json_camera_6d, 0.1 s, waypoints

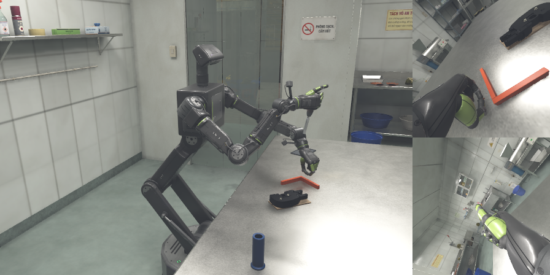R 529 -217 1638, 52 -45 72, 85 24 -47, 0, tips 66 94 80, 22 41 73, 5 40 72, -11 38 71, -28 43 72. L 522 195 1774, 4 96 27, -45 -22 87, 0, tips 18 -40 105, 19 -54 107, 6 -45 63, -10 -43 56, -22 -41 51. Base. Camera 749, -2 -95 -30
{"right": {"position": [0.529, -0.217, 1.638], "rotation": [-0.038, -0.861, -0.507, 0.852, 0.237, -0.466], "gripper": 0.000, "thumb": [0.066, 0.094, 0.080], "index": [0.022, 0.041, 0.073], "middle": [0.005, 0.040, 0.072], "ring": [-0.011, 0.038, 0.071], "little": [-0.028, 0.043, 0.072]}, "left": {"position": [0.522, 0.195, 1.774], "rotation": [-0.894, 0.151, -0.423, -0.447, -0.222, 0.866], "gripper": 0.000, "thumb": [0.018, -0.040, 0.105], "index": [0.019, -0.054, 0.107], "middle": [0.006, -0.045, 0.063], "ring": [-0.010, -0.043, 0.056], "little": [-0.022, -0.041, 0.051]}, "base": [0.000, 0.000, 0.000]}

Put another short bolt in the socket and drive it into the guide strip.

{"right": {"position": [0.529, -0.217, 1.638], "rotation": [-0.036, -0.863, -0.505, 0.852, 0.238, -0.467], "gripper": 0.000, "thumb": [0.064, 0.096, 0.080], "index": [0.022, 0.042, 0.069], "middle": [0.005, 0.043, 0.068], "ring": [-0.012, 0.039, 0.066], "little": [-0.028, 0.042, 0.071]}, "left": {"position": [0.522, 0.195, 1.774], "rotation": [-0.894, 0.151, -0.423, -0.447, -0.222, 0.866], "gripper": 0.000, "thumb": [0.018, -0.046, 0.102], "index": [0.020, -0.048, 0.104], "middle": [0.006, -0.045, 0.065], "ring": [-0.011, -0.042, 0.058], "little": [-0.021, -0.042, 0.052]}, "base": [0.000, 0.000, 0.000]}
